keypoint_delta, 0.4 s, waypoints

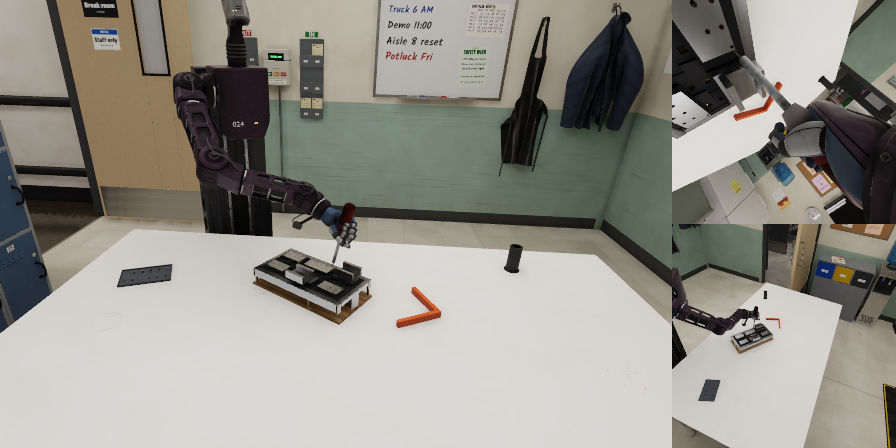R 50 495 991, 38 23 -90, 78 44 44, 0, tips 31 52 87, 16 28 63, 5 28 64, -7 23 61, -18 23 61. Base. Camera 671, 1 41 91, 100 -2 0

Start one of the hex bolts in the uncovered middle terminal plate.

R501504500499501499499501499t498510494i501511483m501507477r499512480l498511476 B500500500
